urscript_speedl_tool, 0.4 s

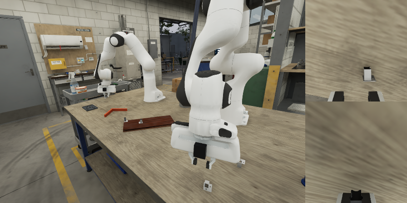R -518 375 1489, -7 94 -34, 98 -1 -21, 12. L 134 335 381, -6 99 -11, 88 0 -47, 30. Camera 1168, -2 30 95, 100 7 0

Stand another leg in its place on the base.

speedl(in_tool([-0.004, 0.001, -0.015, 0.12, 0.81, 0.88]), a=5) # right
rq_move(224) # right
speedl(in_tool([0.000, -0.001, 0.000, 0.00, 0.00, 0.00]), a=5) # left
rq_move(159) # left
